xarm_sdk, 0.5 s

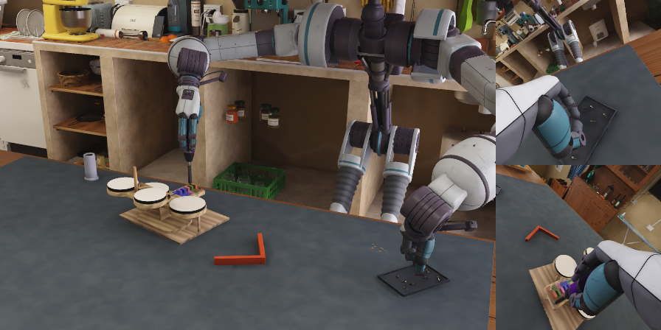R 614 -405 969, 5 -3 -100, 94 34 3, 24, tips 22 36 153, 34 79 154, 9 82 154. L 731 305 789, -4 2 -100, 91 41 -3, 0, tips 24 -45 133, 27 -72 136, 9 -54 93. Base. Camera 2017 472 1547, -84 -41 -37, -44 90 0
right.set_servo_cartesian([614.3, -405.3, 969.2, 178.1, 2.8, 110.1])
right.set_gripper_position(169)
right.move_thumb(21.9, 36.4, 152.8)
right.move_index(33.5, 79.2, 154.0)
right.move_middle(9.1, 81.7, 154.0)
left.set_servo_cartesian([730.7, 305.2, 788.9, -178.4, -2.1, 114.1])
left.set_gripper_position(0)
left.move_thumb(24.2, -44.7, 133.0)
left.move_index(26.9, -71.8, 135.5)
left.move_middle(9.0, -53.9, 92.8)
base.move(0.0, 0.0, 0.0)

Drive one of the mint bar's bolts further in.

right.set_servo_cartesian([618.9, -405.3, 970.2, 178.1, 2.8, 110.0])
right.set_gripper_position(64)
right.move_thumb(22.9, 60.0, 145.0)
right.move_index(32.3, 72.2, 152.0)
right.move_middle(8.4, 66.6, 147.9)
left.set_servo_cartesian([730.7, 304.9, 788.8, -178.4, -2.1, 114.1])
left.move_middle(8.9, -54.6, 92.2)
base.move(-0.1, -0.1, 0.0)
